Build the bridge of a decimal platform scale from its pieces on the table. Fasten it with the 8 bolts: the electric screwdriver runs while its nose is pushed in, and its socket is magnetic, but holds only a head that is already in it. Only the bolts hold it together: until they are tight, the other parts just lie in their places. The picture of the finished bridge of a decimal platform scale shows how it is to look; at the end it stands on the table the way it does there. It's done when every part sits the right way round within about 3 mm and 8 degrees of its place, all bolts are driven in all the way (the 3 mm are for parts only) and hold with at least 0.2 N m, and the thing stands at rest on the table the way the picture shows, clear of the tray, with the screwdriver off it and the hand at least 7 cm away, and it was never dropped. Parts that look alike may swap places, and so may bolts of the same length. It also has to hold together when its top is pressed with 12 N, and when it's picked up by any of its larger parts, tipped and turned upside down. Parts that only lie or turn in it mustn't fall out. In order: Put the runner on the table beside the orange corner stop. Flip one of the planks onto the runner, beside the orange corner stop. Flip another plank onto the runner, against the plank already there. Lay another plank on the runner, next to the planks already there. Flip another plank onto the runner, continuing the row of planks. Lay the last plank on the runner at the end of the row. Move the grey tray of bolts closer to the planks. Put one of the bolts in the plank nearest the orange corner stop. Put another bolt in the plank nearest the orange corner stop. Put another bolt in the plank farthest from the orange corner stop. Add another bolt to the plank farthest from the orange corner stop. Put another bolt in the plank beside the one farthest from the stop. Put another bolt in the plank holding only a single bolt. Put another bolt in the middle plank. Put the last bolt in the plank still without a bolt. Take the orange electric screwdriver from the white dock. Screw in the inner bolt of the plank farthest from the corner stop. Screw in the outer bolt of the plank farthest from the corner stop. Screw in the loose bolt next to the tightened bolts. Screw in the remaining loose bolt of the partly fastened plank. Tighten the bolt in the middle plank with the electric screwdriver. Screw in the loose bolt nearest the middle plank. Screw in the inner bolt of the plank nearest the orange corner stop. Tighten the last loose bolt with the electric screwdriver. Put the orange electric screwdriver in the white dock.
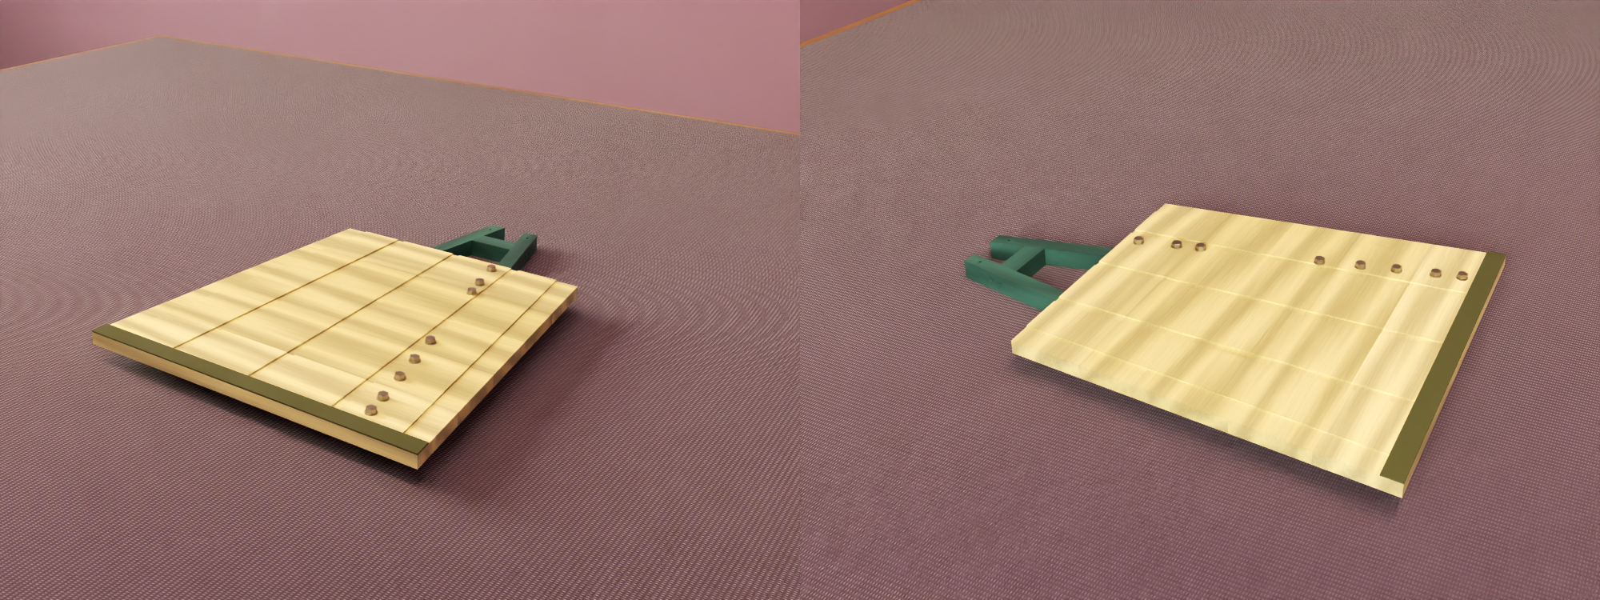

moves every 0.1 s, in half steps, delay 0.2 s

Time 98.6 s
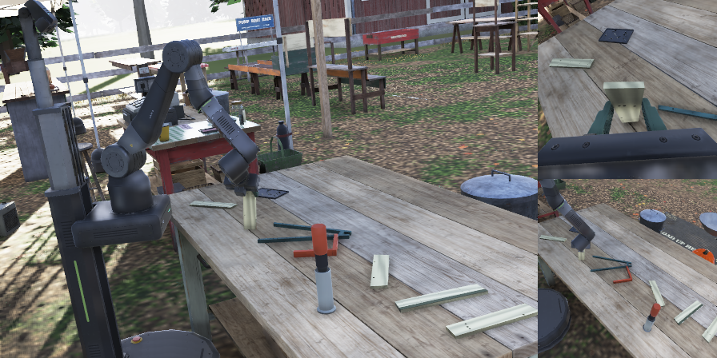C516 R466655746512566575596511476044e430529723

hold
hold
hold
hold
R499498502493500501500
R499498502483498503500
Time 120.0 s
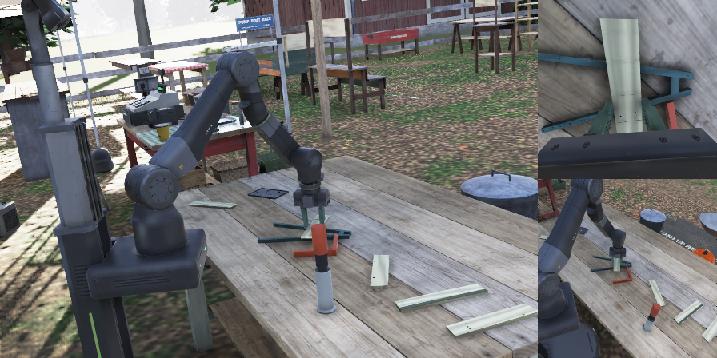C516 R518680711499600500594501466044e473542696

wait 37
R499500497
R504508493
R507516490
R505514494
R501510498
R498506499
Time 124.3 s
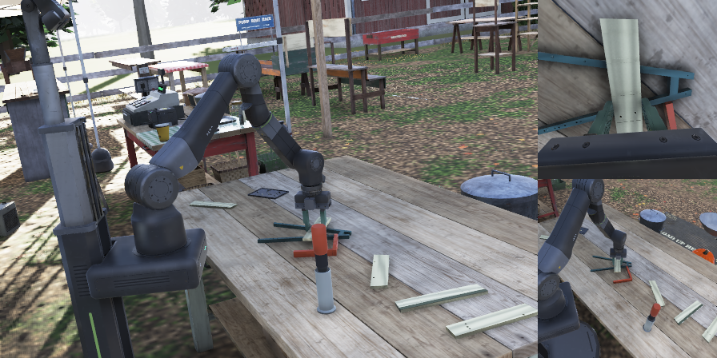C516 R519682710499600500594501466044e474544696

R498506499
hold
hold
hold
hold
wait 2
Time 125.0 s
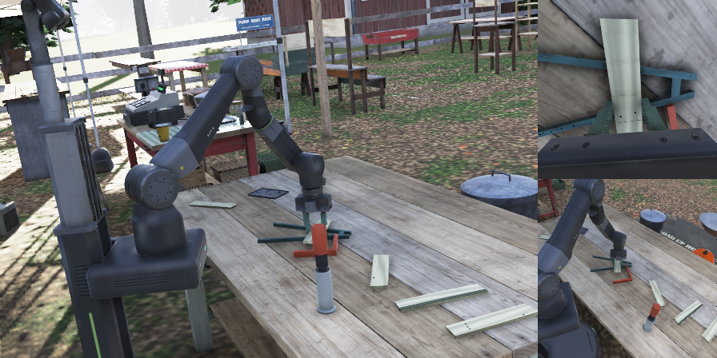C516 R519684710499600500594501466044e475545697

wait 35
R499500497500500500509
hold
hold
hold
hold
hold
hold
hold
hold
hold
hold
R498498499
hold
hold
hold
hold
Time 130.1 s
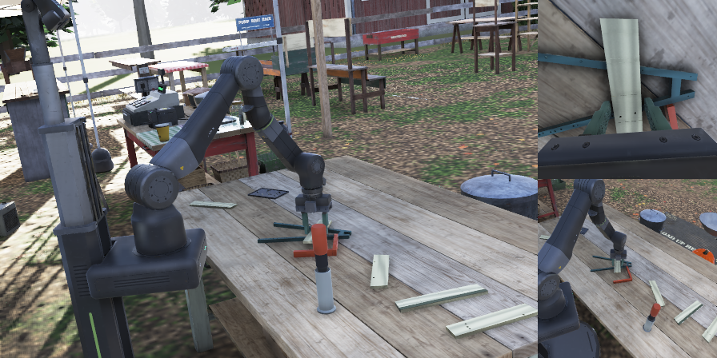C516 R519684710499600500594501466053e475545697

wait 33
R500486496
R504462491498500499500
R516452472492498503500
R533462442481496506500
R552476421476496508509
R561486412471494508500
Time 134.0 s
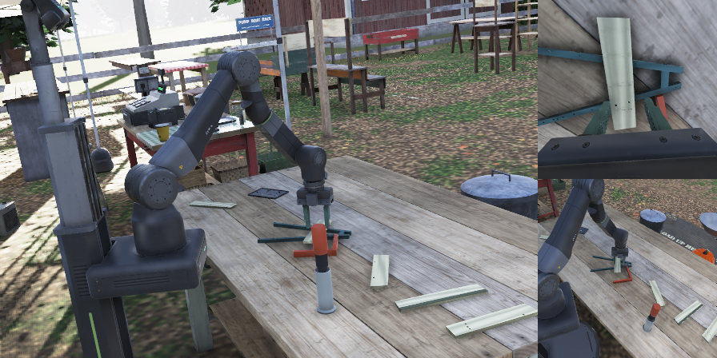C516 R522677706498600496594501467053e474542694

R563488408469494509500
R561488407469494509500
R563488406470494507500
R563488406468494507500
R563488406468494507500
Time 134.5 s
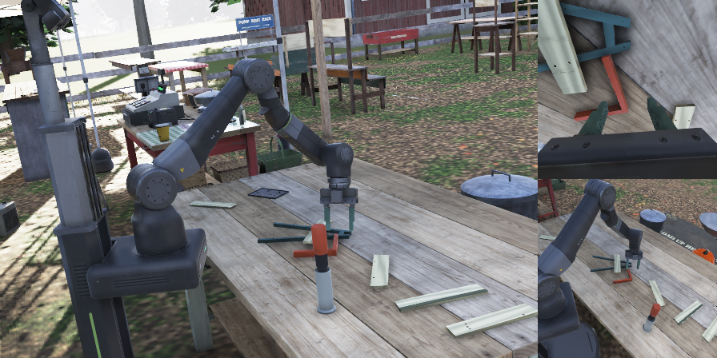C516 R539673682490595470596501472062e484548687

R564486409468492507500
R563486413470492507500
R557486419471494506500
R547488432476496504500
R530492452483496503500
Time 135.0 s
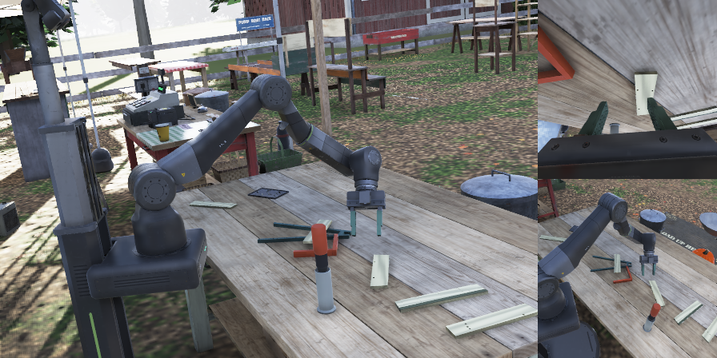C516 R556670658486582444597501477062e495560680

R518496473490496502500
R506496487
R500498496498500499500
hold
hold
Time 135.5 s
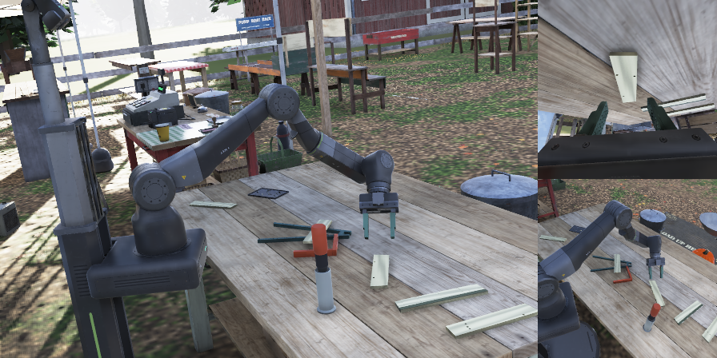C516 R562669649486575435598501479062e500567677

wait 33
R499502497
R498522490
R495546482
R494560477
R495560478
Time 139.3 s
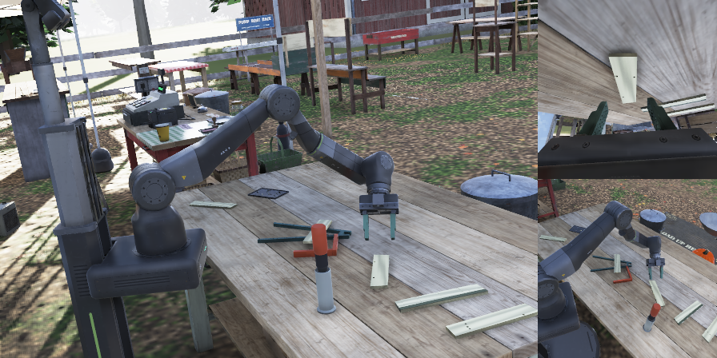C516 R562671648486575435598501479062e501568677

R496544485
R497526492
R497516496
R496516498
R498510499
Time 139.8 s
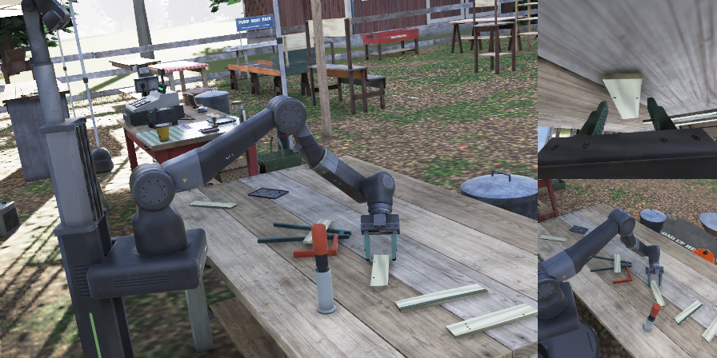C516 R561684644486574435598501479062e505576675

hold
hold
R498498499501500498495
hold
hold
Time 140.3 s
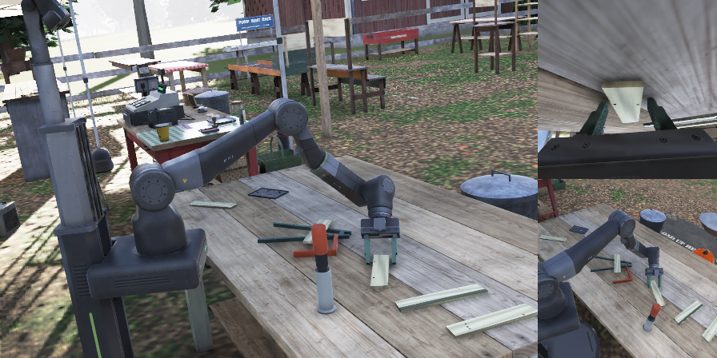C516 R561686644486574435598501479062e505578675

hold
R498498499500500500495
hold
R498498499500500500495
hold
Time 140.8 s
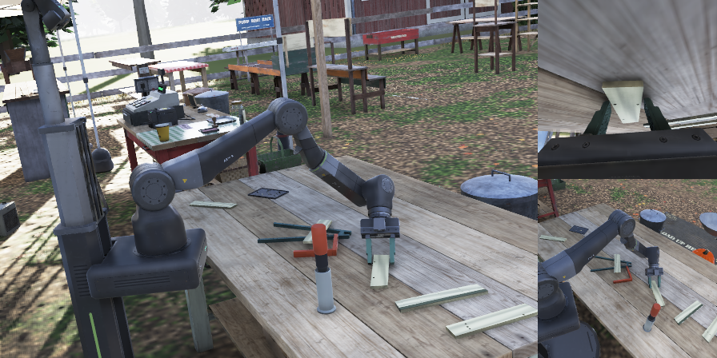C516 R561686644486575435598500479052e505578675

R498498499500500500495
hold
R498498499500500500495
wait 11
R499486497
R499466497503500499500
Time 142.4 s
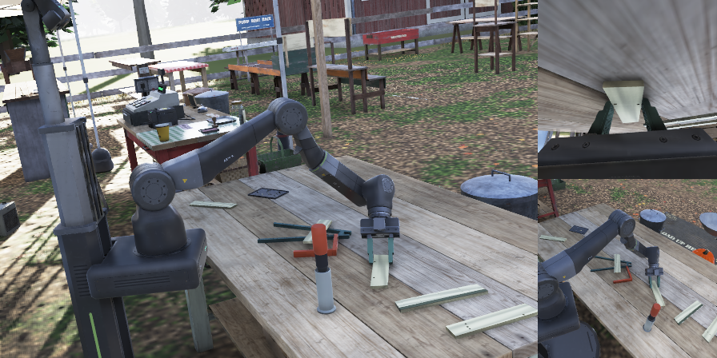C516 R561686644486575435598500479044e505578675

R497450496510498498500
R494444495521496497500
R492444494530496497500
R492446494535496497500
R492450494537496498500
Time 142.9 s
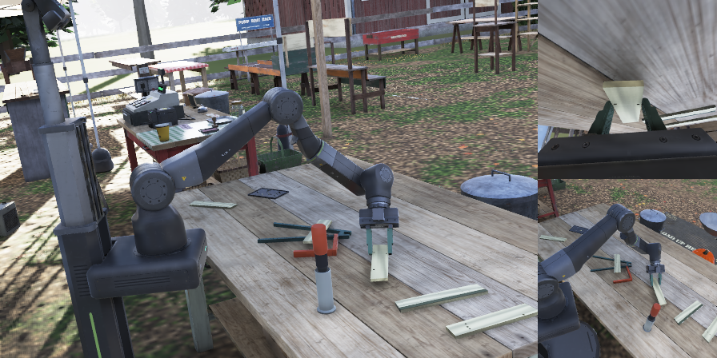C516 R561677643488580441598501481044e502567672

R492454494538494496500
R490458493538496496500
R489458495537496498500
R491462496536496500500
R491464496538496501500
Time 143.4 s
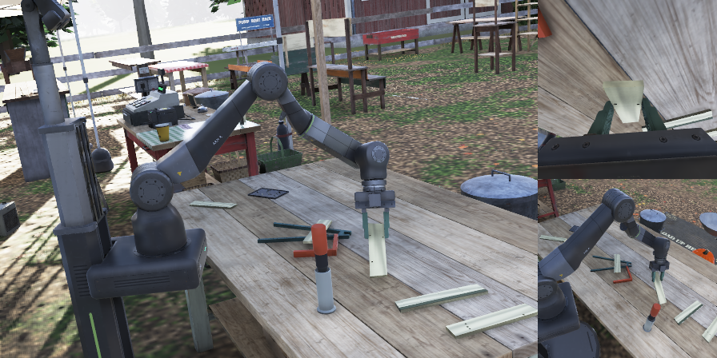C516 R559665642493595471599503486044e493548661

R490466493538496499500
R490466493538496499500
R490468493538496501500
R491470496538496501500
R489474495538498501500
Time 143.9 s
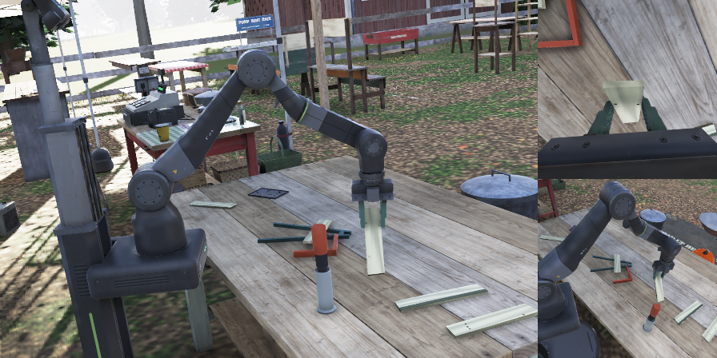C516 R557655640495600505599505491044e488539649

R489476495538498501500
R487480494537496502500
R487484494537496502500
R489488495537498502500
R489492495538498503500
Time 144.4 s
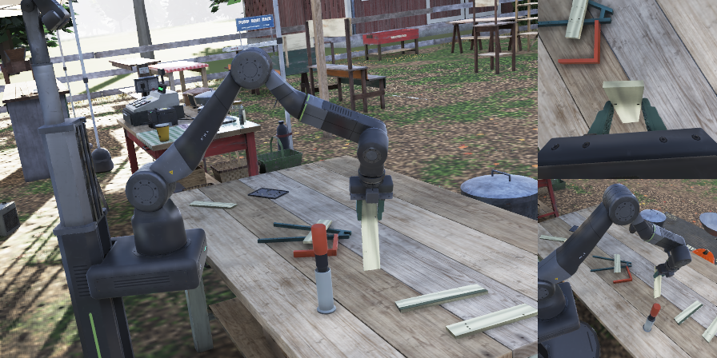C516 R554649639494592539600507497044e486538638

R489494495538498503500
R488496492536498504500
R489504495530498503500
R493516496521500502500
R496522498513500502500
